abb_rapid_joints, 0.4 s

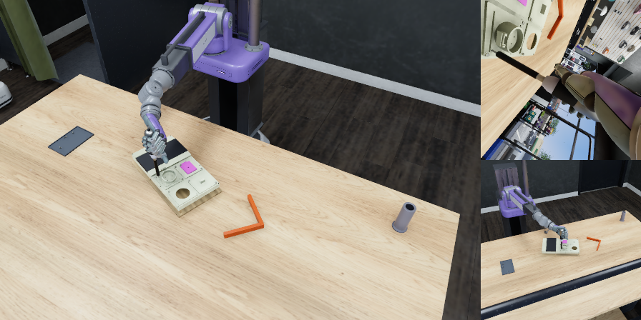R joints -14 91 123 54 -28 -140, 827 248 194, 96 -2 -29, 0 100 -6, 0, tips 65 95 79, 21 44 87, 5 36 82, -11 35 78, -27 40 74. Torso joints 520. Base. Camera 1409 915 1021, -62 -34 -71, -49 87 1
MoveAbsJ [-13.6,91.2,123.2,53.6,-28.4,-139.5], vmax, fine, tool0;
g_MoveTo 0.0;
Set_thumb [65.4,95.3,78.9];
Set_index [21.3,44.0,86.6];
Set_middle [5.3,36.0,81.9];
Set_ring [-10.9,35.2,78.3];
Set_little [-27.3,39.9,74.2];
Set_torso [520.0];
Set_base [0.0,0.0,0.0];

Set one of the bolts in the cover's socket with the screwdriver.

MoveAbsJ [-13.5,91.1,123.3,53.6,-28.4,-139.5], vmax, fine, tool0;
Set_thumb [64.4,96.1,80.0];
Set_index [21.4,42.8,82.3];
Set_middle [5.3,35.5,77.1];
Set_ring [-10.9,35.4,75.1];
Set_little [-27.1,39.3,72.5];
